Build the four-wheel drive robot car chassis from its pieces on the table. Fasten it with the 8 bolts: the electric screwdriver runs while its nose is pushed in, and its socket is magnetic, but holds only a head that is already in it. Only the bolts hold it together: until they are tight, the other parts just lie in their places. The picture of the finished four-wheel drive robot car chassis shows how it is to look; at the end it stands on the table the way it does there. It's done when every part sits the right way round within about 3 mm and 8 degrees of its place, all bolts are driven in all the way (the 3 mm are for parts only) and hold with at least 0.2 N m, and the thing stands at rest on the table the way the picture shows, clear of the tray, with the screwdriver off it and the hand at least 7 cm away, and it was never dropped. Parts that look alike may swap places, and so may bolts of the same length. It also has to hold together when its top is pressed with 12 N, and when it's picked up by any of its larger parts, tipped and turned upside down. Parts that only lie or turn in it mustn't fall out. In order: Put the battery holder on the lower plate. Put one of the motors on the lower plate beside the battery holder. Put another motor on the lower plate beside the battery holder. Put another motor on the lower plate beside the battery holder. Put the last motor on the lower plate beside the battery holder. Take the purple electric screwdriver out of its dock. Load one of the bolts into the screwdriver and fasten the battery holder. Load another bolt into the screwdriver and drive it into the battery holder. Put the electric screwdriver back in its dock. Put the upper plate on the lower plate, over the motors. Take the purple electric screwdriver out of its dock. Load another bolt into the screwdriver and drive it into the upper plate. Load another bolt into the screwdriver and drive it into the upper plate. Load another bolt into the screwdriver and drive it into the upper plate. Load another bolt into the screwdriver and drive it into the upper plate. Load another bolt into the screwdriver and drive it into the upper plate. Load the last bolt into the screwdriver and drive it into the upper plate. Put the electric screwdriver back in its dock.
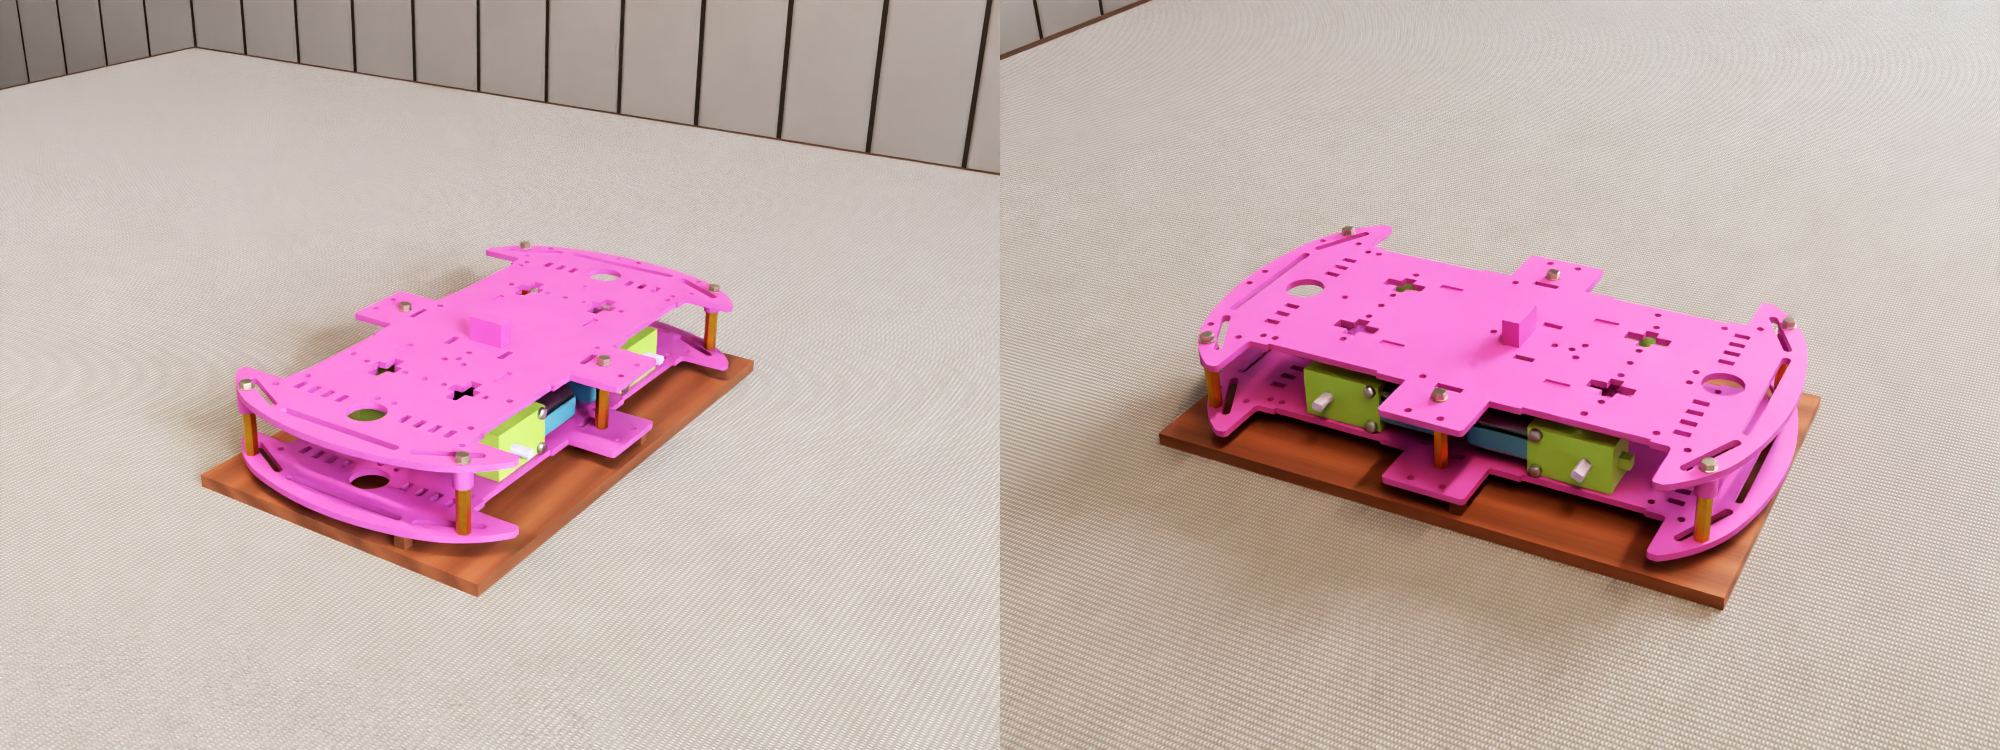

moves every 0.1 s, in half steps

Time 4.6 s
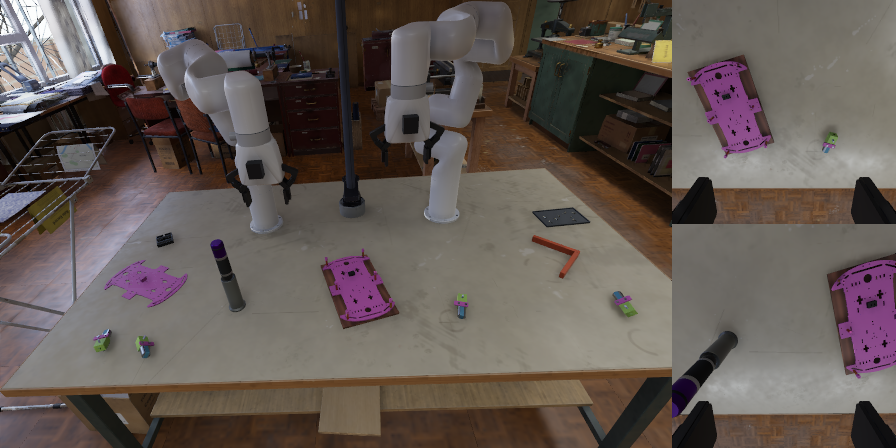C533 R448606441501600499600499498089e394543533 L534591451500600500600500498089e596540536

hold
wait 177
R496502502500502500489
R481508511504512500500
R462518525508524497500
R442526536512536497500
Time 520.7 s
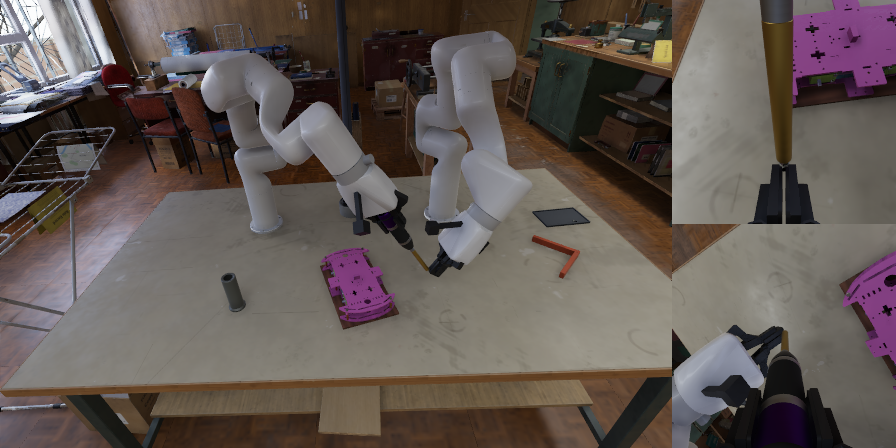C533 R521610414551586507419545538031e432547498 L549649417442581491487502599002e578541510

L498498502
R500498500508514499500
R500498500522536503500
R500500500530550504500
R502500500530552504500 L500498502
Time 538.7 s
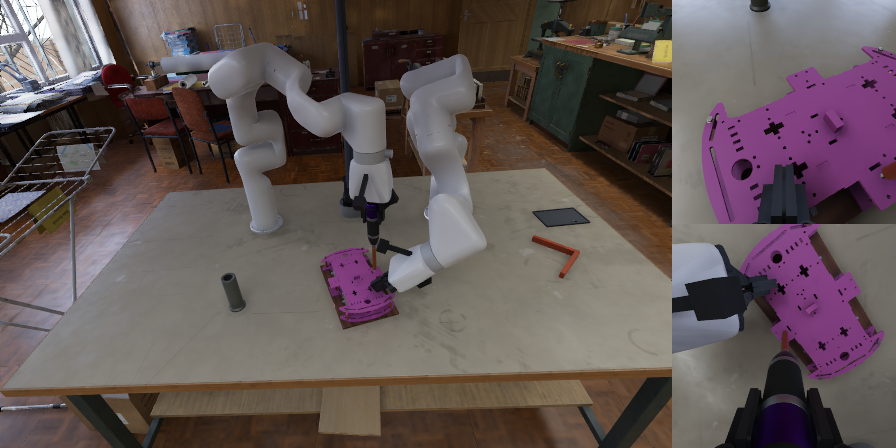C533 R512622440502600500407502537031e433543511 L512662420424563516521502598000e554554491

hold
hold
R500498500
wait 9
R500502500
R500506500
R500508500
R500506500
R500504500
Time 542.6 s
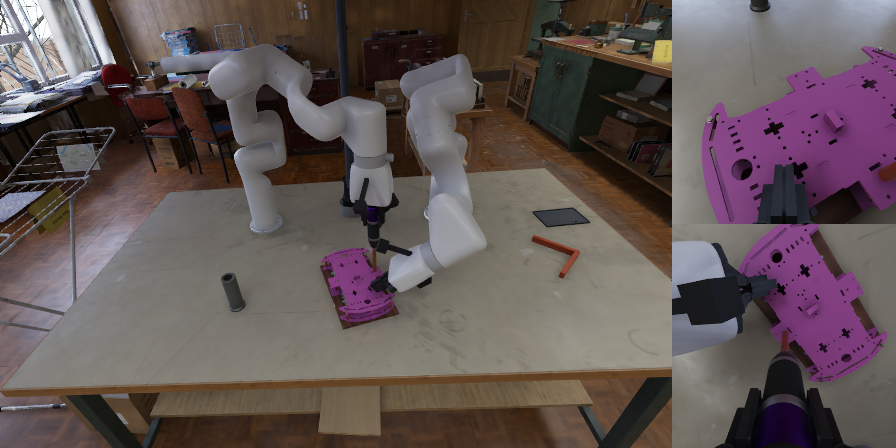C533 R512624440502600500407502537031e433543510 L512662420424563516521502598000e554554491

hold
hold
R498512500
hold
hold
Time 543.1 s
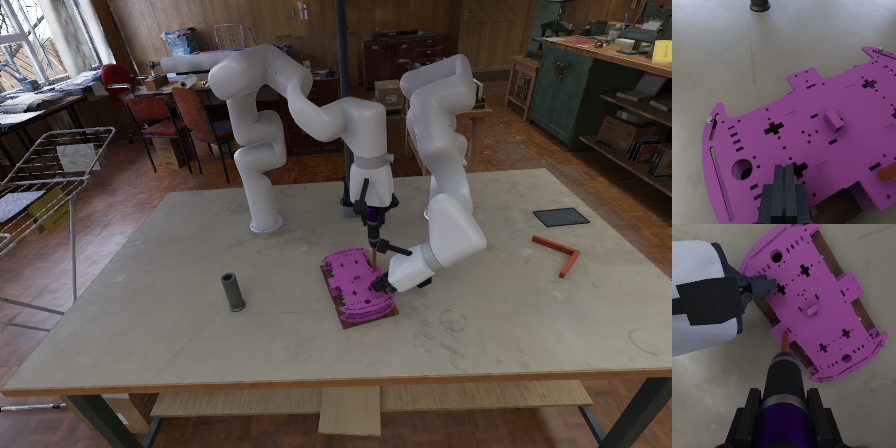C533 R512624440502600500407502537031e433543510 L512661420424563516521502598000e554554491

hold
hold
hold
hold
hold
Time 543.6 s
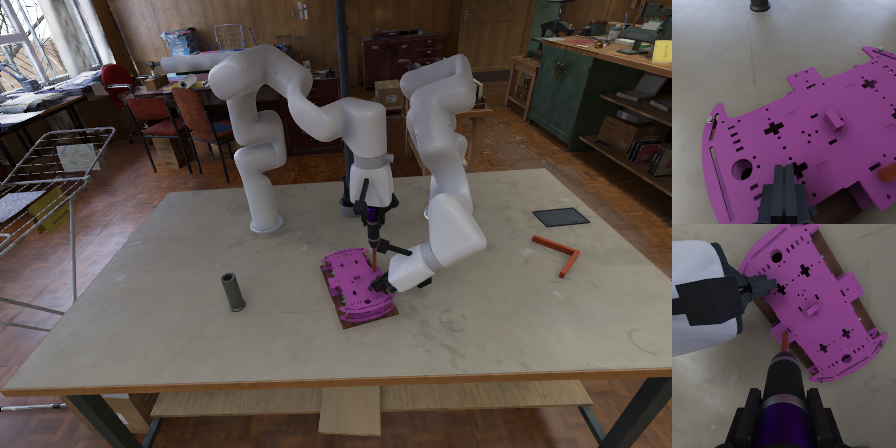C533 R512624440502600500407502537031e433543510 L512661420424563516521502598000e554554491

R498510500
hold
hold
R498510500
hold
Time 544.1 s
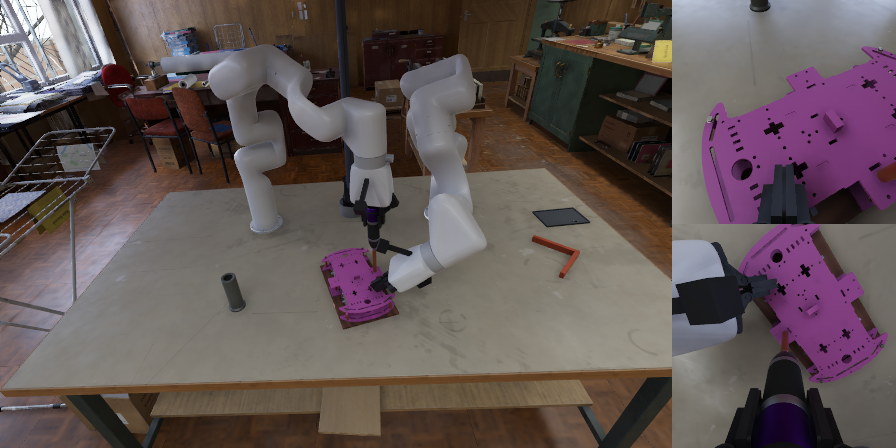C533 R513624440502600500407502537031e433543510 L512662420424563516521502598000e554554491

hold
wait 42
L500502500
L500506500
L500510500
L498510500
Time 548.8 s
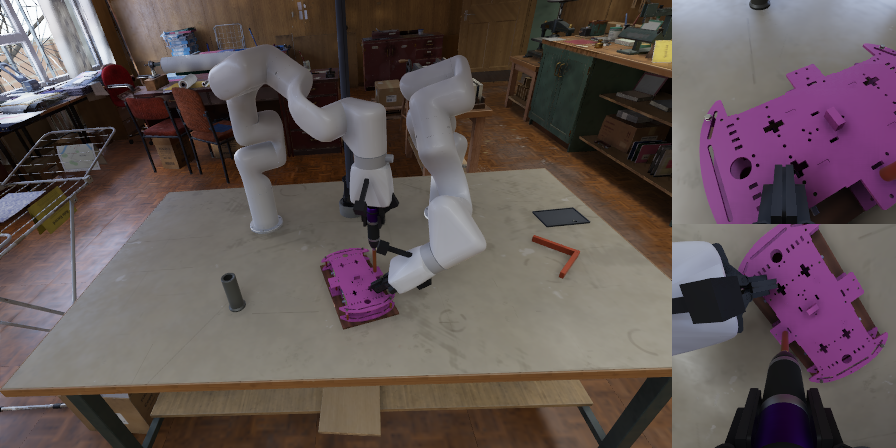C533 R513624440502600500407502537031e433543511 L512663419424563516521502598000e554555491

R498506500 L498508500
R498498500
R498490502 L498506502500500500500
R498484502
R500468500
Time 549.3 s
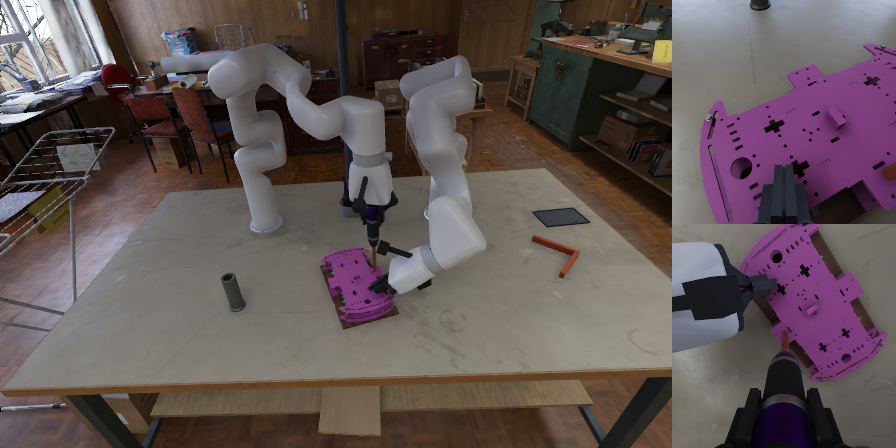C533 R512622441502600499407502537031e433542512 L512663419424563516521502598000e554555491

R500448500
R502448500 L498498502
R502454498 L498480504
R502470498 L507460508500500498508
R500484498 L531446512501500492500
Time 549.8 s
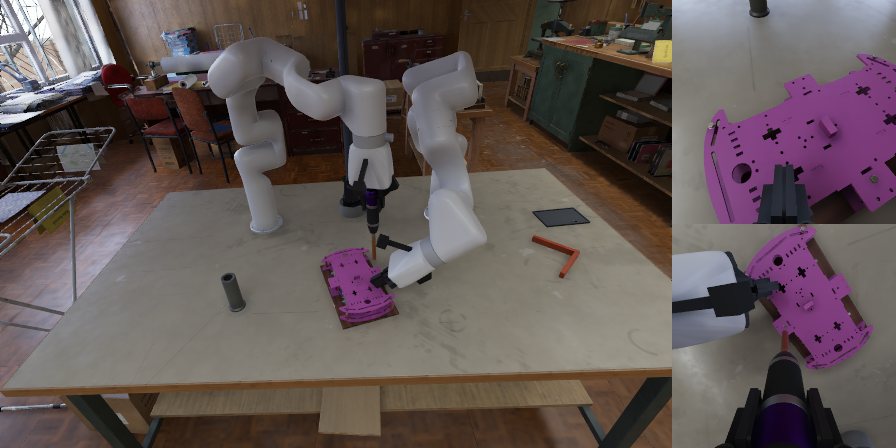C533 R512612440502600500407502537031e433542512 L513657421424564516521501598000e556552493

R501492492500500498500 L562458524505502484500e535466540
R507496478501500488500 L582482533507502478500
R512498461503500478500 L595502542508504473500
R517498447504500470500 L599508546508504473500
R520498443506500468500 L597508548508504473500
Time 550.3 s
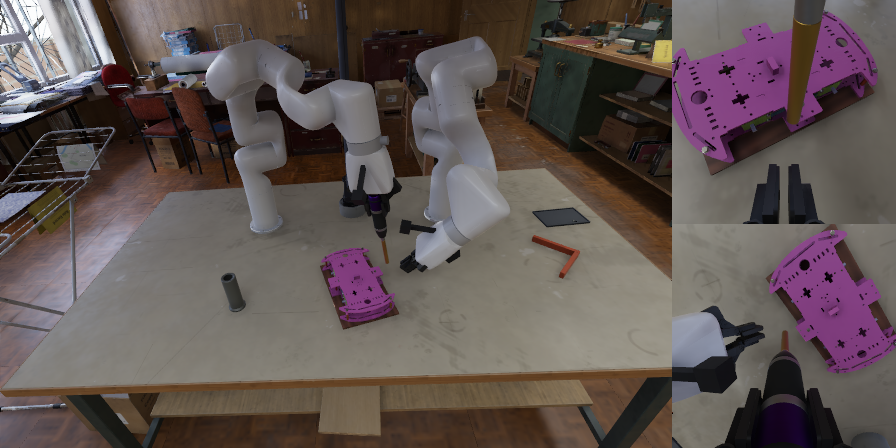C533 R515611432518598502408516537031e432543510 L536654430439577521522491597006e566545502

R520496441506500466500 L597512548508504473500
R520496441504500466500 L599512546506504474500
R522494438504500466500 L603510543506504474500
R520494443504502468500 L603506541504506474500
R515494451504502474500 L599506542504506476500
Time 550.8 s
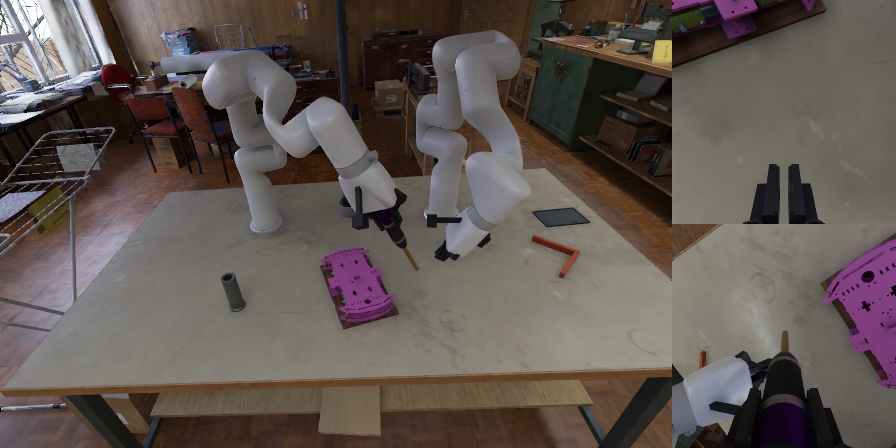C533 R520611417545589506417539539031e432546501 L562657442458587526523482596006e579540511

R512492467503500480500 L597508544502506476500
R507494484 L599510548500506476500e573496545
L601508546501506478500
L603506543501506478500
L601502542499506478500
